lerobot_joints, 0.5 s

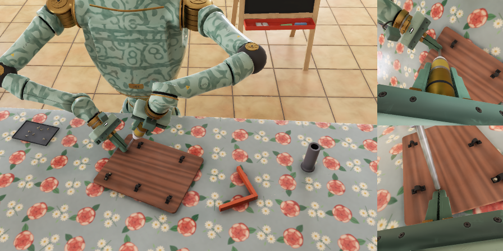R joints 75 39 -104 118 32 -36 -127, 428 -1 25, 32 69 -64, 91 -42 0, 2. L joints 101 39 -94 102 136 -81 80, 467 83 169, -20 -44 -87, -5 90 -44, 37. Torso joints 258. Base. Camera 1279 308 1012, -70 -6 -71, -8 100 -1
{"right_j1.pos": 74.5, "right_j2.pos": 38.8, "right_j3.pos": -104.1, "right_j4.pos": 117.7, "right_j5.pos": 31.9, "right_j6.pos": -35.7, "right_j7.pos": -127.3, "right_grip.pos": 1, "left_j1.pos": 101.0, "left_j2.pos": 39.2, "left_j3.pos": -94.4, "left_j4.pos": 101.9, "left_j5.pos": 136.0, "left_j6.pos": -80.7, "left_j7.pos": 80.4, "left_grip.pos": 34, "t1.pos": 257.8, "forward.pos": 0.0, "left.pos": 0.0, "turn_left.pos": 0.0}

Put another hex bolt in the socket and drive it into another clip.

{"right_j1.pos": 74.5, "right_j2.pos": 38.7, "right_j3.pos": -104.5, "right_j4.pos": 117.4, "right_j5.pos": 32.2, "right_j6.pos": -35.9, "right_j7.pos": -127.3, "right_grip.pos": 0, "left_j1.pos": 100.7, "left_j2.pos": 39.3, "left_j3.pos": -94.4, "left_j4.pos": 102.1, "left_j5.pos": 135.6, "left_j6.pos": -80.4, "left_j7.pos": 80.4, "left_grip.pos": 24, "t1.pos": 257.7, "forward.pos": 0.0, "left.pos": -0.1, "turn_left.pos": 0.0}
